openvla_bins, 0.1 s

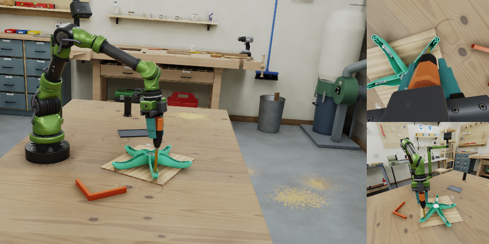R -97 40 1340, 7 97 21, -52 22 -83, 36. Camera 626, 7 -95 -30

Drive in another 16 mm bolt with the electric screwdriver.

128 128 128 128 128 128 70
